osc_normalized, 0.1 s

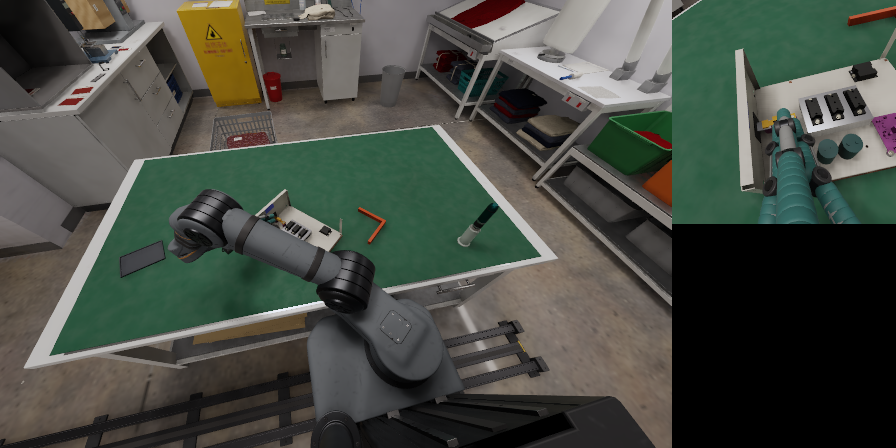R 572 278 105, 59 -62 -52, -45 -78 43, 5. Base. Camera 12 153 766, 58 -13 -80, -22 -98 0

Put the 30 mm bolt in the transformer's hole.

[0.004, -0.001, -0.015, 0.000, 0.000, 0.000, 1.00, 0.000, 0.000, 0.000]
